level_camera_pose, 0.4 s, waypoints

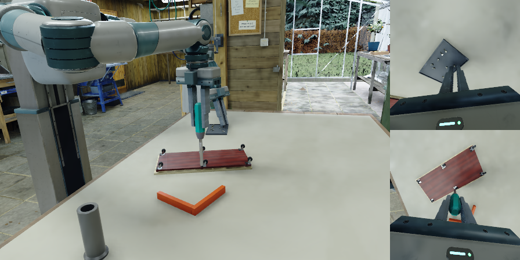R 3 235 807, 0 100 0, 81 0 -58, 28. L 119 368 1250, 22 94 -27, 77 0 64, 11. Base. Camera 1156, -2 30 95, 100 5 0
R501559452500600500581500442028 L530592562522594473577500564011 B500500500

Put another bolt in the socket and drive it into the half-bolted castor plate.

R501559451500600500581500442000 L530594562522594474577500564011
